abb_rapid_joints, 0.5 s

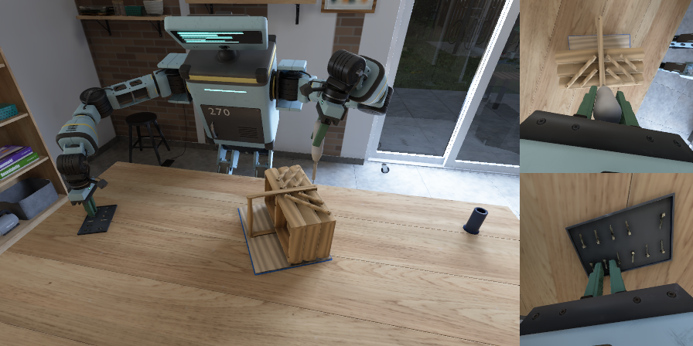R joints 104 54 -101 75 -92 69 94, 552 -424 775, 0 0 -100, 95 32 0, 13. L joints 115 68 -60 102 108 -108 -41, 454 369 1108, 4 -26 -97, -99 -16 0, 34. Torso joints 413. Base. Camera 1213 364 1468, -82 -18 -54, -21 98 0
T_ROB_R: MoveAbsJ [104.2,54.1,-100.6,75.2,-91.8,68.7,93.6], vmax, fine, tool0;
T_ROB_R: g_MoveTo 12.5;
T_ROB_L: MoveAbsJ [115.4,68.3,-60.2,101.7,107.7,-107.7,-41.0], vmax, fine, tool0;
T_ROB_L: g_MoveTo 33.6;
Set_torso [413.0];
Set_base [0.0,0.0,0.0];

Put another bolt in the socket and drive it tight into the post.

T_ROB_R: MoveAbsJ [104.2,54.1,-100.6,75.2,-91.8,68.7,93.7], vmax, fine, tool0;
T_ROB_R: g_MoveTo 6.6;
T_ROB_L: MoveAbsJ [115.5,68.2,-60.1,101.5,107.8,-107.9,-41.1], vmax, fine, tool0;
T_ROB_L: g_MoveTo 23.6;
Set_base [0.1,0.2,0.0];
